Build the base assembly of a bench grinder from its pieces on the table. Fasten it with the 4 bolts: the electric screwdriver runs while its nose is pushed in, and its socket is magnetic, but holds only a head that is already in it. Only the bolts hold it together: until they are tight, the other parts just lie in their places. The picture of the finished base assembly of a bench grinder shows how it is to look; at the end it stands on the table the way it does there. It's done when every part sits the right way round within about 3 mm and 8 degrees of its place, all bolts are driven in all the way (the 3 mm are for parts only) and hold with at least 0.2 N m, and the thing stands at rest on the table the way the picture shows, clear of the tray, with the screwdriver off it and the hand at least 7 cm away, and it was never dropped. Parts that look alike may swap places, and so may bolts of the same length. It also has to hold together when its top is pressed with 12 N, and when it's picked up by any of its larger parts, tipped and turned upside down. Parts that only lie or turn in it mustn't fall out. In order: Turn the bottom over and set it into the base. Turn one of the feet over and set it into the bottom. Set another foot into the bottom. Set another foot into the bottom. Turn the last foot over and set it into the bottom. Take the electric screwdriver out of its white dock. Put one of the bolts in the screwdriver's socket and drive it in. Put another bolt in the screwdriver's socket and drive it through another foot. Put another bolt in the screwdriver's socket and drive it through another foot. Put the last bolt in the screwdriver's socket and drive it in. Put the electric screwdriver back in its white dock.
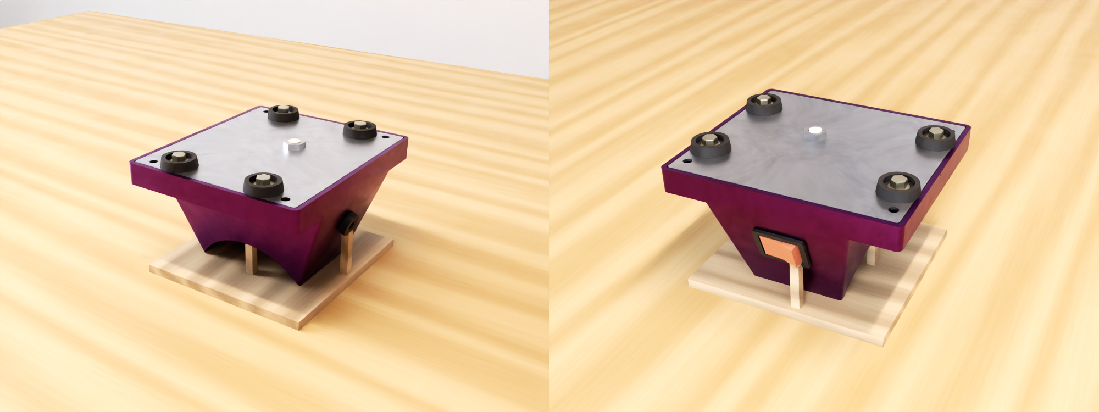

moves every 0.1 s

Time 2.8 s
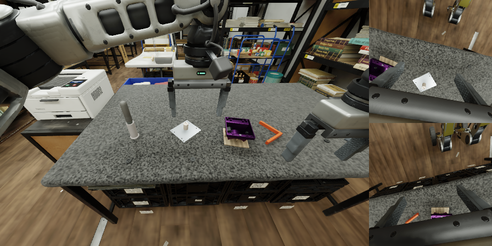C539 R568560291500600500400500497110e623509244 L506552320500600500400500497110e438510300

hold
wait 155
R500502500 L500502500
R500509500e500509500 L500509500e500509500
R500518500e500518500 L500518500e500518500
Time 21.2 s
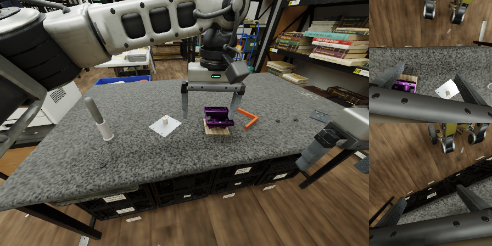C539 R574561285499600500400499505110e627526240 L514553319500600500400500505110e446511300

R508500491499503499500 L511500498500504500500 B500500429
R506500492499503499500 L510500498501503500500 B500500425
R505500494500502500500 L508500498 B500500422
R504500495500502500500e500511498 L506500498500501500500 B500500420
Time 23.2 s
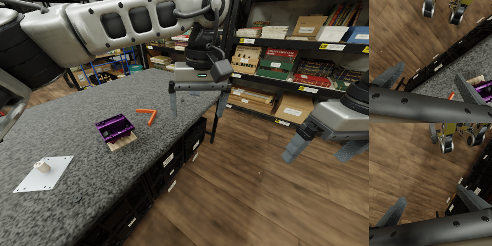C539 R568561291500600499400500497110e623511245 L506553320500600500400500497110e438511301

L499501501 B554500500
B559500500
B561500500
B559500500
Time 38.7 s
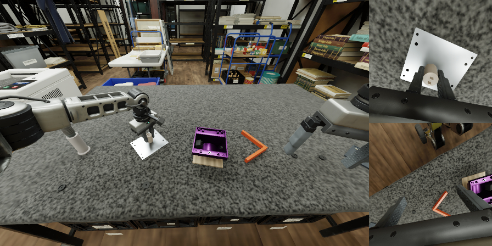C539 R573563293492600501404492527110e625515239 L456612353500600505438504421027e410542297

R506504504499515504500e503511494
R505505504499516505500e503513494 Le499497500
R504505504499516506500e503514495
R503506505499516506500
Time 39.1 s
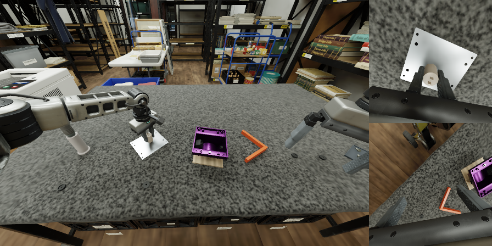C539 R575565295484599503414485549110e626521237 L456611353500600505438504421027e410541297

R501507505498516506500e503516499
R500508506497516506500e502518502
R498508507497515506500e501517504
R496508508496515506500
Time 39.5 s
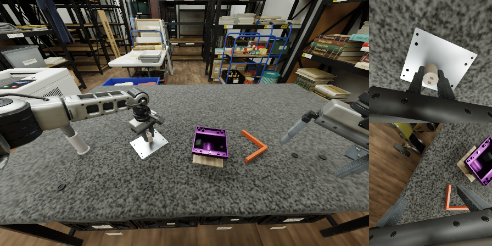C539 R574568298476597503430480569110e627527237 L456610353500600505438504421027e410540297

R494508508496514505500
R493509509496514505500e500514510
R491508509495513504500e499512512
R491507510495512503500e498510515 Le499500500
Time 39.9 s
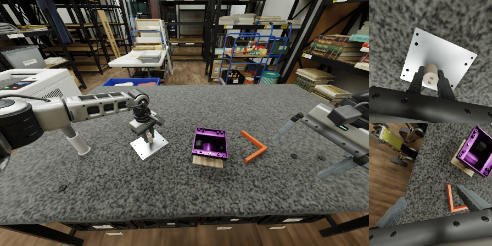C539 R571574301470595501447482583110e627536242 L456613353500600505438504421027e410542297

R490507510495512502500e498506515
R489506511494512501500e497506518 L500500499
R489505511495511500500e497502519 Le498501500
R490506510495510499500e497499517
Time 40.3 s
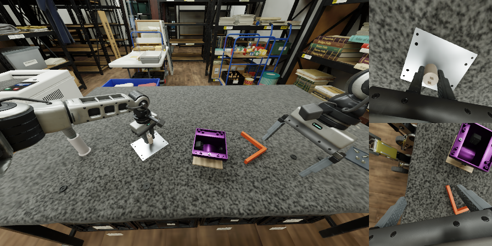C539 R567577306469595499461488591110e626538249 L456612354500600505438504421027e411541297

R491502511495511498500e496496519
R492501511496511497500e496492517
R495503508496510495500e496492515
R497502509497510495500e495490515 Le498503500
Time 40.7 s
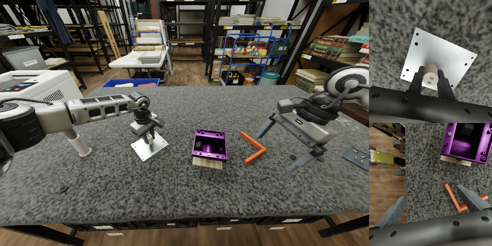C539 R563579310474597497476497597110e624538256 L456615353500600505438504421027e411543297

R498502509498509494500e495489513
R501499509498510493500e495488512
R502499508498510493500e495485511 Le498501500
R504501507499509494500e495487508 Le497506500
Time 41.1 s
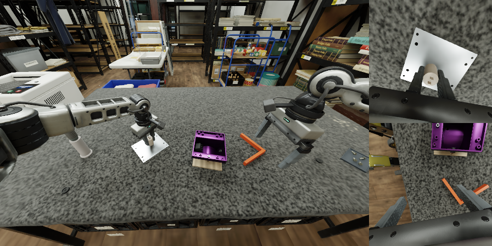C539 R564582314482598497489501599110e622534262 L456617353500600505438504421027e411545297

R505499507500508494500e495488506
R506497507500508494500e495487505 Le498502501
R506496506500508494500
R507497505500508494500e496487504
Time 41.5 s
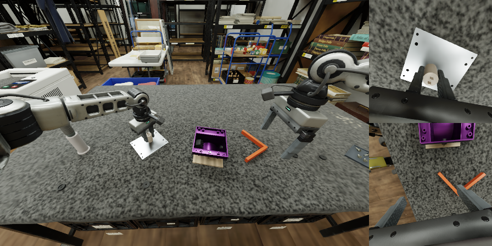C539 R566575317492600498503502600110e620524264 L456611353500600505438504421027e410541297

R507498504500507495500
R506497504501505496500e497490502
R505498504501504496500
R504499503500504497500
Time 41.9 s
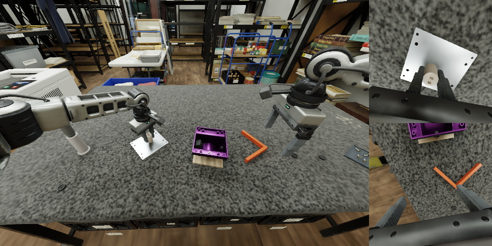C539 R569574318498600500511501599110e619520265 L456611353500600505438504421027e410541297

R503500501500503498500e499495500
R502500501
hold
R500500500
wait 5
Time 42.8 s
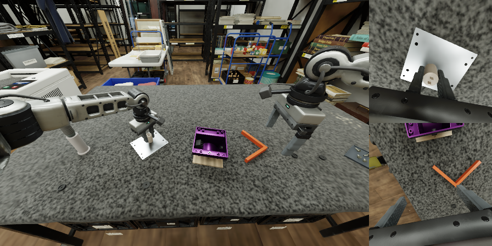C539 R570574319500600500513500599110e619518266 L456611353500600505438504421027e410541297

L500498500
L501496500
L501491500
L500486500
